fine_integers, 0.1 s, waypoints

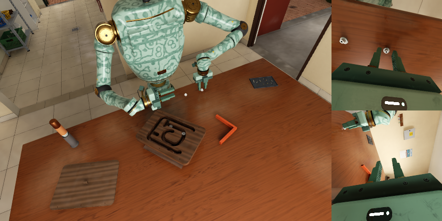R 415 -37 215, 0 100 0, 0 0 100, 30. L 274 221 25, -1 0 -100, 6 100 0, 30. Base. Camera 1044 -242 840, -64 16 -75, 37 92 -11
41530,-3678,21519,-35,-22237,-22188,2978,27370,22126,2469,-996,-31343,-74,3018,0,0,0

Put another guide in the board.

41521,-3639,21518,-26,-22243,-22195,2978,27325,22036,1889,-1148,-31362,-56,3018,-8,-45,1
